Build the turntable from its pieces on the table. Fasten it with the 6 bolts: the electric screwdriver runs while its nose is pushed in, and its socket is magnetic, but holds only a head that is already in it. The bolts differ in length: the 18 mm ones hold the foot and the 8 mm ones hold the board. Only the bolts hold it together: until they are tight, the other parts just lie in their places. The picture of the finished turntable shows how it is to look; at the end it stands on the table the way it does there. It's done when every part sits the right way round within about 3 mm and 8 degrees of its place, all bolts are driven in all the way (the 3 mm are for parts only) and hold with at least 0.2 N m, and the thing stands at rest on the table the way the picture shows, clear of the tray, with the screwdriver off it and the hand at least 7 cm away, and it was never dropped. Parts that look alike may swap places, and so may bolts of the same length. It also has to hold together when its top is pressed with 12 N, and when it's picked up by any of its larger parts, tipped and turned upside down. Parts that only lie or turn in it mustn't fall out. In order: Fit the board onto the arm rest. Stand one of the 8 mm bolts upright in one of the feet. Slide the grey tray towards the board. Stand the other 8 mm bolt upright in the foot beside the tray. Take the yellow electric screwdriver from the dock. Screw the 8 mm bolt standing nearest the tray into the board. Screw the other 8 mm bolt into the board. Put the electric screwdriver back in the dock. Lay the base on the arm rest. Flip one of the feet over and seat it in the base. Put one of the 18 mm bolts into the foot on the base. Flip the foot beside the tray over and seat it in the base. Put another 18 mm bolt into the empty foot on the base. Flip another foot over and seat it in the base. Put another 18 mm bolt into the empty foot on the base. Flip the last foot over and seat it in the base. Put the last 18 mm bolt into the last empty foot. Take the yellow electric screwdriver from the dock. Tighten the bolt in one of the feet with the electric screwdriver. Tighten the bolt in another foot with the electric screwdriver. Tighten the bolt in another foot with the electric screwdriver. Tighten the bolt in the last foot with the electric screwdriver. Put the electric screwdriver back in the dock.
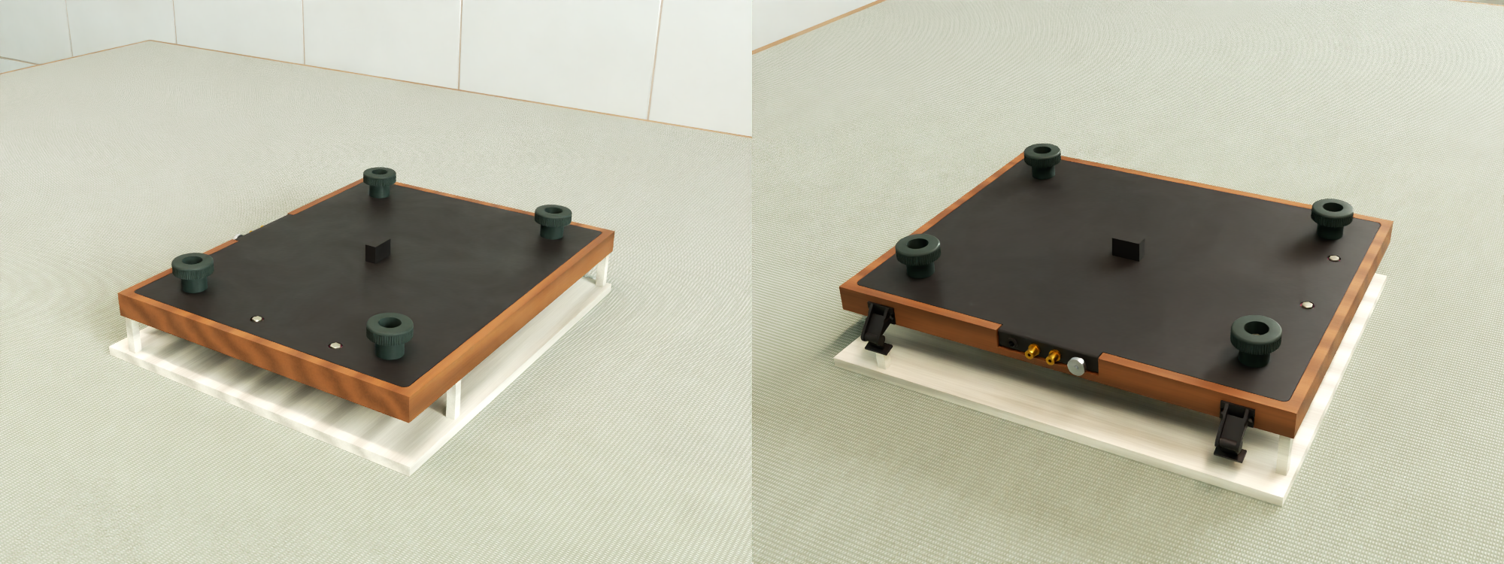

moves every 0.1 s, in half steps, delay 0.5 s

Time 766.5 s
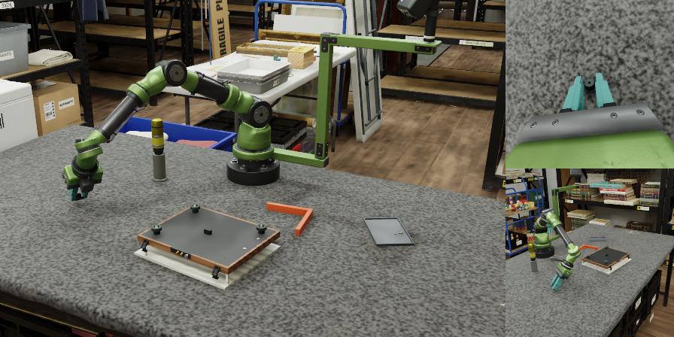C521 R377679648469584545583501556024e442592671

R500504500468500477500
R500504500468500477500
R500504500469500480500e488512531
R500504502469500480500e490510521
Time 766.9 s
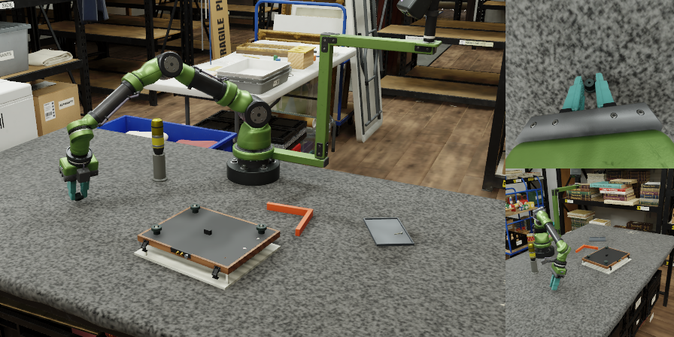C521 R376679648483596524583501556024e438591682

R500504500467500479500e489516519
R500506500467500479500e485524519
R500508500471500480500
R500508500475500482500e485530513
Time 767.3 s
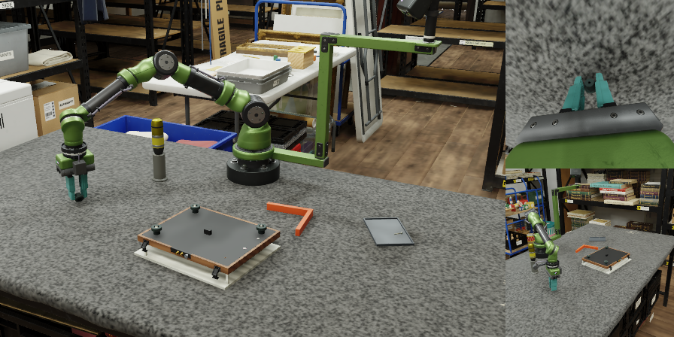C521 R377680648499600501583500556024e435593691

R500508500481500487500
R502506498487500491500e494514502
R502502500492502495500
R500502500496500498500
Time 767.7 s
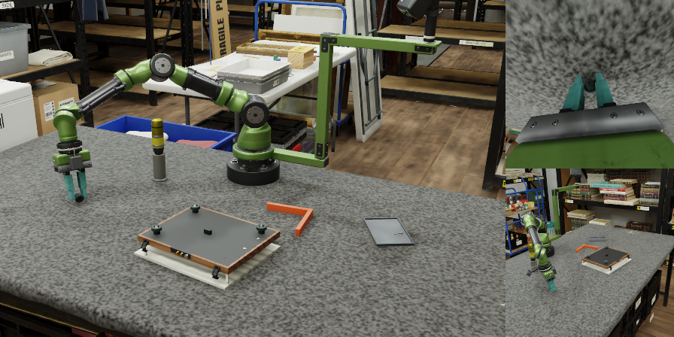C521 R377681649514596478583501556024e432598695

R500502500498500498500e501502492
R500502500498500498516
R500502500500500500500
hold
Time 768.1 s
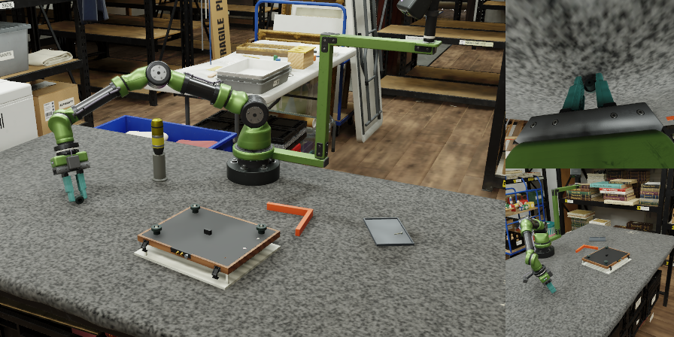C521 R377682648523591465583501556024e430602696

hold
hold
hold
hold
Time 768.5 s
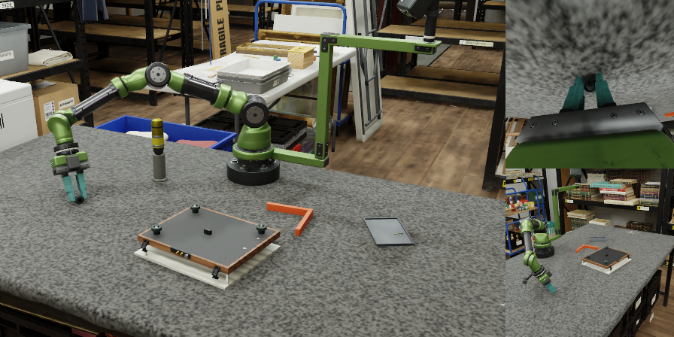C521 R377683648524590464583500556024e430602696

hold
hold
hold
hold
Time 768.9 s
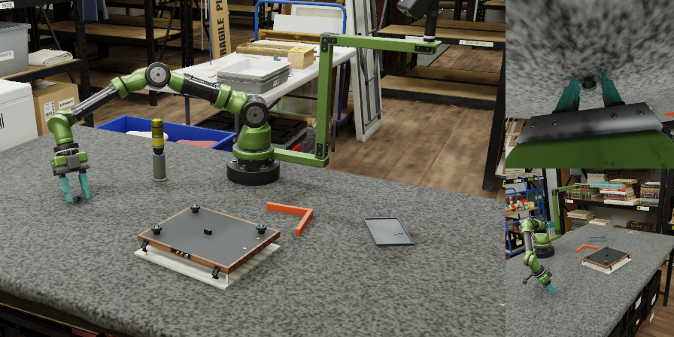C521 R377683649524590464583500556040e430602695

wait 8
R500498498502500502500
R500496498510502507500e512478479
R500494498519504511500
R498490498525504516500
R498490500529504518503
R498494500533504521500e530466450
R498496500533502521500
R498498502533500521500
R498500504533500519503
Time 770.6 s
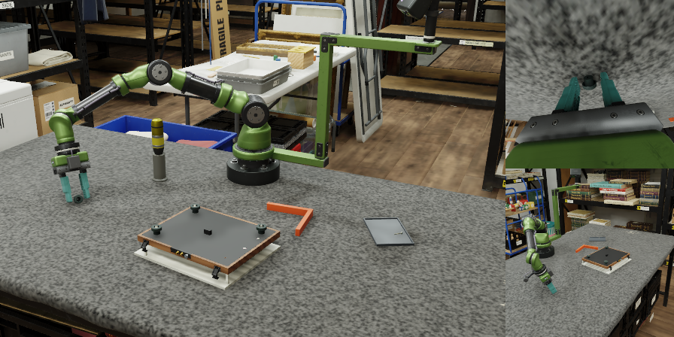C521 R377682648518594472584500554040e433596690

R500500500531500518495
R500500500531500520500
R500500502533500521500
R500500502533500521500
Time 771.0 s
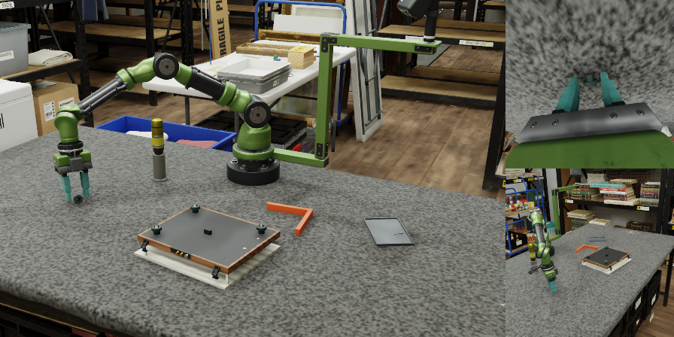C521 R376680648503600495585501553043e439590680

R502500502533500519500
R500498502533500519500
R498498500531500520500
R500500500531500520500
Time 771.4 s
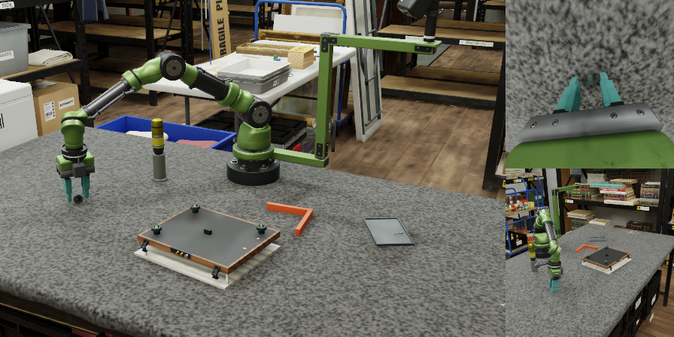C521 R376680648488598518585501553038e445590669

R500502500529500518500
R500504498525500514500
R500504498519500511500
R500506500512500507500
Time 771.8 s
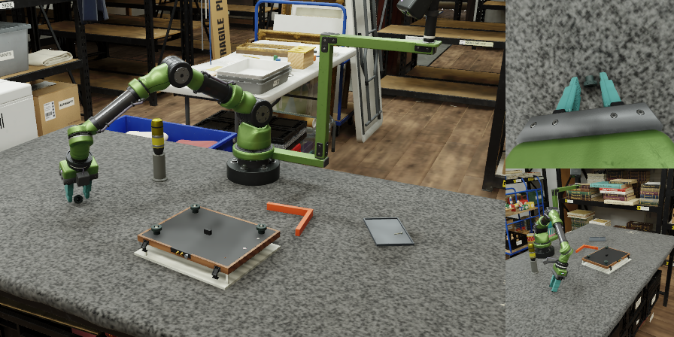C521 R376680649475588540585500553038e450593658

R500504500506500504500
R500502500504500502500
R500502500
R500502500502500500500
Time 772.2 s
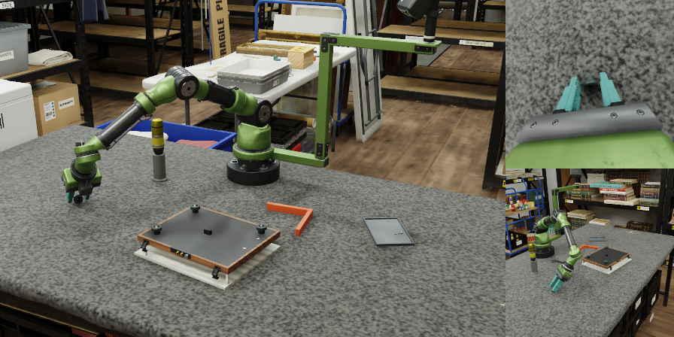C521 R376680648465575556585501553038e454599650

R500500500502500500462
hold
hold
hold
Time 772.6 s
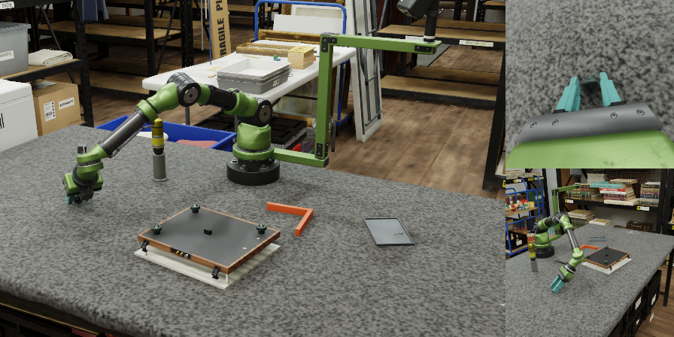C521 R376681648462571560585501553038e454601649

hold
hold
hold
hold
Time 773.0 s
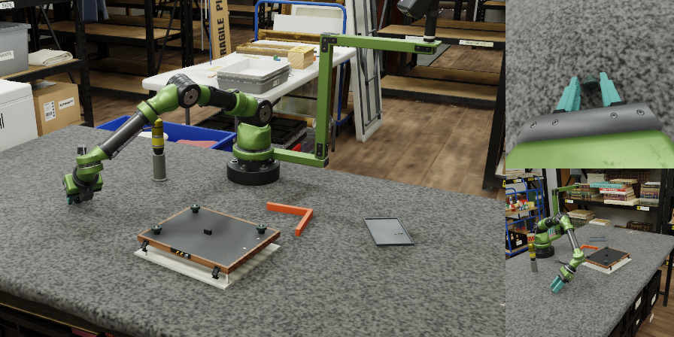C521 R376681648462570560585500553038e454601648

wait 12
R500496500
R502482498
R506466494498500500500
R519454483494500498500
R534450469490500493500
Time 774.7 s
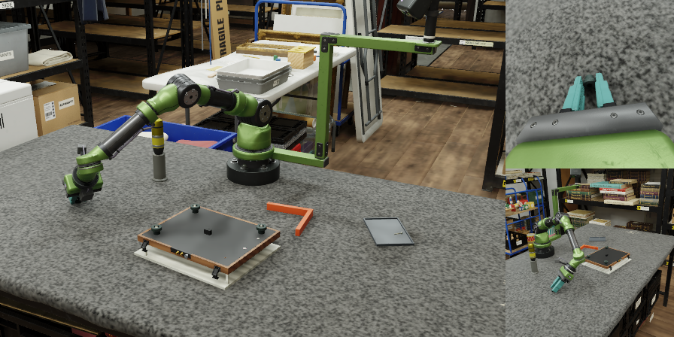C521 R376681648462570560585500553024e454601648

R554454450487500491500
R567460439483500489500
R577466432481500487500
R580470430481500487500
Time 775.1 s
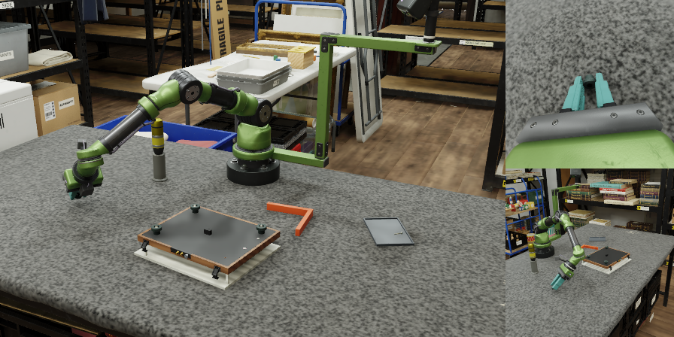C521 R378675647463572559585501553024e457596649

R582478430479500486500
R579482432479500486500
R582486430479500486500
R584490430479498486500
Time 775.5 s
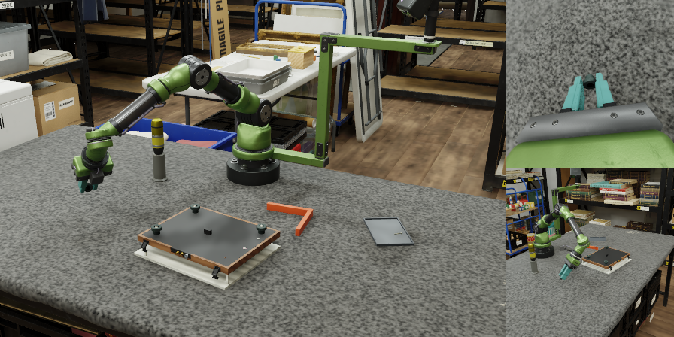C521 R391666635468581549585501553024e464587651

R586494428479498486500
R584496428479500486500
R584500426479500486500
R580500426479500486500
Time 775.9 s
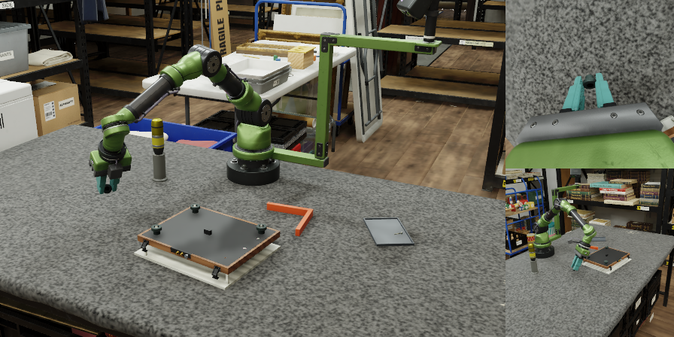C521 R409662619477590536585501553024e470580652

R580498426479498486500
R580496426479498486500
R582496428477500486500
R583498432477500486500
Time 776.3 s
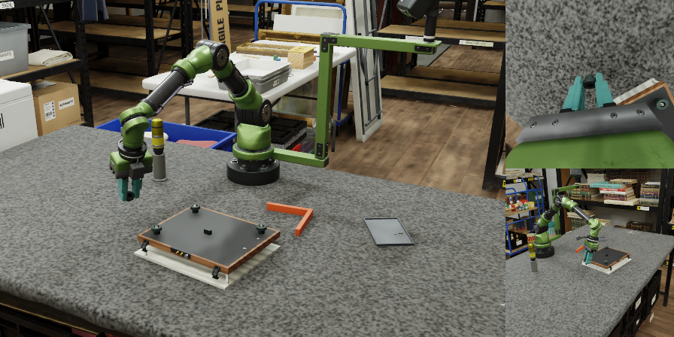C521 R427661604485597521584501554024e474578652

R581500432479498486500
R580500430479498486500
R582502428479500484500
R584502428479500484500
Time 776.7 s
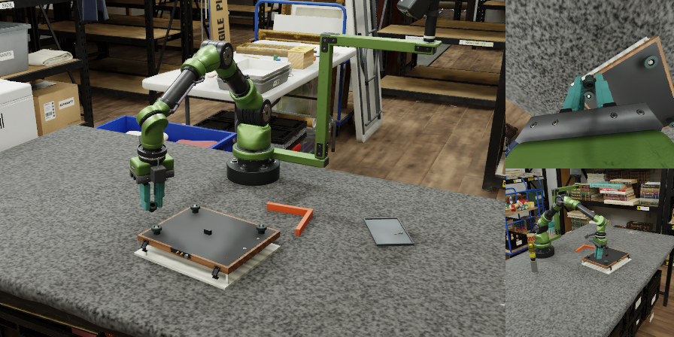C521 R444660588495600505584501554024e477577651

R584502430477498486500
R579502432477498486500
R573502433479500486500
R567504439483500489500
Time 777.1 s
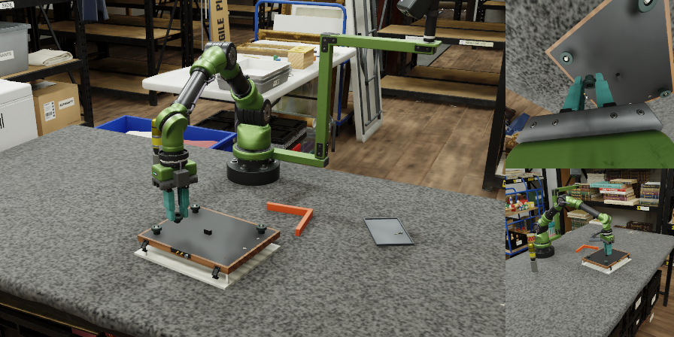C521 R462660573506599490584501555024e480579649

R550516456486500493500
R532524470492500495500
R515526485496500498500
R504522494
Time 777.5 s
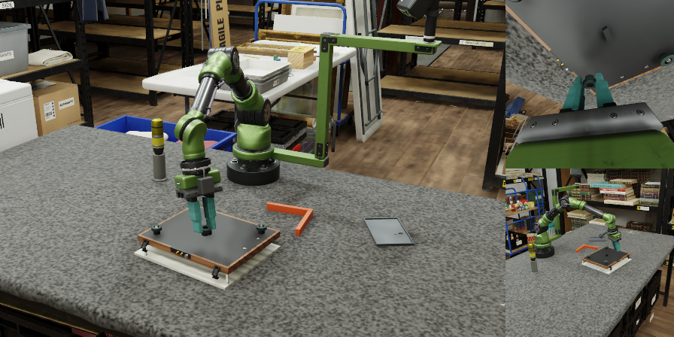C521 R479661558516595475583501555024e482582645

R500516500
R500508502
R500504502
R500504500
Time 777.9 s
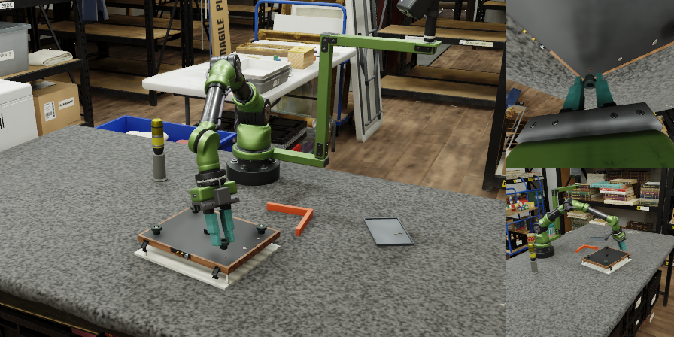C521 R487665550519593469583501555024e483586641

R500502500
hold
hold
hold
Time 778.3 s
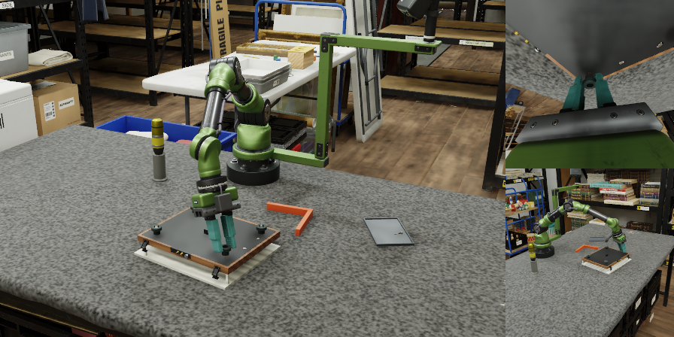C521 R487668551519593468583501555024e483587641

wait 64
R500502500
R500506502502500498500
R500508502
R498506500
R500504498
R500504498
